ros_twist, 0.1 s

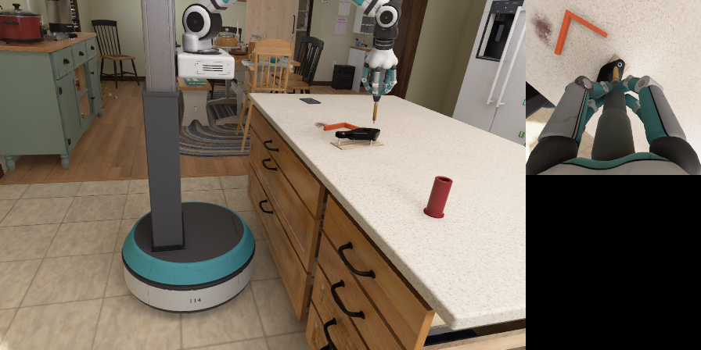R 656 -274 968, 16 17 -97, -5 -98 -18, 25, tips 0 -16 145, 20 -4 145, 13 19 145, -12 18 145, -17 -5 146. Base. Camera -62 -1406 1184, 24 88 -41, 97 -24 6

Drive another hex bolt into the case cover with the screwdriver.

twist: {linear: {x: 0.008, y: 0.008, z: -0.016}, angular: {x: 0.00, y: 0.00, z: 0.00}}
gripper: {position: 0.010}
thumb: {thumb_x: 0.000, thumb_y: 0.000, thumb_z: 0.000}
index: {index_x: 0.000, index_y: 0.000, index_z: 0.000}
middle: {middle_x: 0.000, middle_y: 0.000, middle_z: 0.000}
ring: {ring_x: 0.000, ring_y: 0.000, ring_z: 0.000}
little: {little_x: 0.000, little_y: 0.000, little_z: 0.000}
cmd_vel: {linear: {x: 0.000, y: 0.000}, angular: {z: 0.00}}
